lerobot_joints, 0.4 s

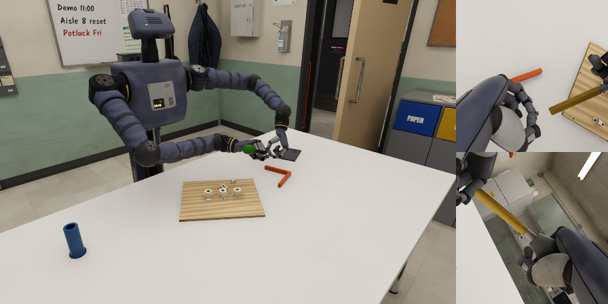R joints 57 1 -93 88 -32 -67 69, 567 177 138, 81 6 -59, 46 56 69, 0, tips 36 62 103, 19 35 72, 6 33 72, -9 28 69, -21 28 68. L joints 61 74 -78 97 106 -49 36, 486 302 95, -32 -65 -69, -88 -6 47, 0, tips 18 -41 106, 20 -53 108, 6 -44 66, -10 -42 59, -22 -40 53. Torso joints 666. Camera 1186 -617 624, -66 63 -41, 69 73 0
{"right_j1.pos": 56.7, "right_j2.pos": 1.3, "right_j3.pos": -93.5, "right_j4.pos": 88.2, "right_j5.pos": -32.0, "right_j6.pos": -66.7, "right_j7.pos": 68.6, "right_grip.pos": 0, "right_thumb_x.pos": 35.9, "right_thumb_y.pos": 62.4, "right_thumb_z.pos": 103.1, "right_index_x.pos": 19.4, "right_index_y.pos": 34.6, "right_index_z.pos": 72.5, "right_middle_x.pos": 5.5, "right_middle_y.pos": 32.7, "right_middle_z.pos": 72.3, "right_ring_x.pos": -8.7, "right_ring_y.pos": 28.4, "right_ring_z.pos": 68.9, "right_little_x.pos": -21.0, "right_little_y.pos": 27.8, "right_little_z.pos": 67.6, "left_j1.pos": 60.8, "left_j2.pos": 73.7, "left_j3.pos": -78.2, "left_j4.pos": 96.9, "left_j5.pos": 105.8, "left_j6.pos": -49.5, "left_j7.pos": 36.4, "left_grip.pos": 0, "left_thumb_x.pos": 17.9, "left_thumb_y.pos": -40.7, "left_thumb_z.pos": 106.2, "left_index_x.pos": 19.5, "left_index_y.pos": -53.1, "left_index_z.pos": 108.4, "left_middle_x.pos": 6.2, "left_middle_y.pos": -43.6, "left_middle_z.pos": 66.4, "left_ring_x.pos": -9.9, "left_ring_y.pos": -41.7, "left_ring_z.pos": 59.5, "left_little_x.pos": -21.6, "left_little_y.pos": -40.3, "left_little_z.pos": 53.5, "t1.pos": 665.8}

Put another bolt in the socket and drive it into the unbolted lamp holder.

{"right_j1.pos": 57.3, "right_j2.pos": 0.1, "right_j3.pos": -94.9, "right_j4.pos": 87.3, "right_j5.pos": -32.7, "right_j6.pos": -67.8, "right_j7.pos": 69.2, "right_grip.pos": 0, "right_thumb_x.pos": 34.4, "right_thumb_y.pos": 65.7, "right_thumb_z.pos": 102.0, "right_index_x.pos": 21.2, "right_index_y.pos": 45.5, "right_index_z.pos": 56.4, "right_middle_x.pos": 5.5, "right_middle_y.pos": 41.8, "right_middle_z.pos": 55.4, "right_ring_x.pos": -10.0, "right_ring_y.pos": 42.4, "right_ring_z.pos": 50.3, "right_little_x.pos": -22.1, "right_little_y.pos": 40.6, "right_little_z.pos": 46.5, "left_j1.pos": 60.8, "left_j2.pos": 73.8, "left_j3.pos": -78.1, "left_j4.pos": 97.1, "left_j5.pos": 105.8, "left_j6.pos": -49.6, "left_j7.pos": 36.6, "left_grip.pos": 0, "left_thumb_x.pos": 18.7, "left_thumb_y.pos": -43.8, "left_thumb_z.pos": 104.1, "left_index_x.pos": 19.8, "left_index_y.pos": -50.6, "left_index_z.pos": 107.2, "left_middle_x.pos": 6.1, "left_middle_y.pos": -43.7, "left_middle_z.pos": 66.4, "left_ring_x.pos": -10.0, "left_ring_y.pos": -41.1, "left_ring_z.pos": 59.6, "left_little_x.pos": -21.4, "left_little_y.pos": -40.3, "left_little_z.pos": 53.4, "t1.pos": 664.4}
